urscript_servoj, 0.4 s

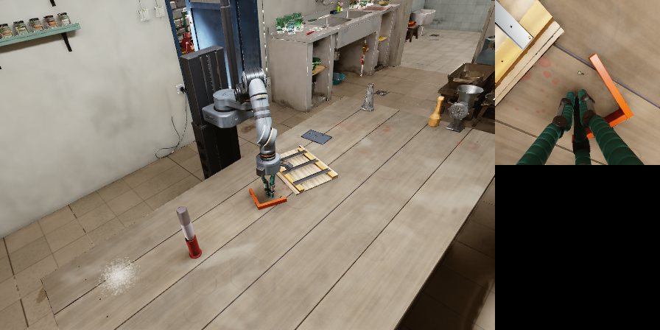R joints -6 37 52 92 -11 42 65, 569 -204 773, 0 0 -100, 95 -30 0, 10. Torso joints 708. Base. Camera 1296 -894 1657, -64 51 -58, 67 73 -10
servoj([-0.0973, 0.6508, 0.9072, 1.5996, -0.1943, 0.7347, 1.1357])
rq_move(235)
set_torso([0.708])
set_base([0.000, 0.000, 0.0000])

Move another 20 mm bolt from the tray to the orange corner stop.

servoj([-0.0943, 0.6469, 0.8825, 1.6028, -0.2011, 0.7597, 1.1291])
